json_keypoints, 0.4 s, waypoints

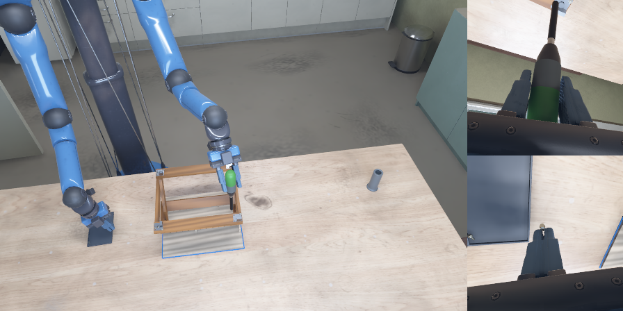R 528 -206 827, 7 27 -96, 2 96 27, 2. L 787 203 1129, 64 -10 -76, 14 99 0, 38. Base. Camera 1428 -93 2051, -60 29 -74, 46 89 -3
{"right": {"points": [518.9, -238.2, 941.9, 527.3, -216.8, 823.6, 527.8, -195.8, 829.5]}, "left": {"points": [711.0, 214.8, 1220.7, 791.6, 232.0, 1128.8, 783.3, 174.6, 1129.1]}, "base": [0.0, 0.0, 0.000]}

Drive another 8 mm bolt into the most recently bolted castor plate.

{"right": {"points": [540.3, -232.9, 964.1, 529.6, -184.1, 854.5, 539.2, -168.2, 862.6]}, "left": {"points": [660.3, 147.1, 1229.3, 739.9, 144.7, 1136.3, 724.6, 98.6, 1137.0]}, "base": [0.0, -0.1, 0.000]}
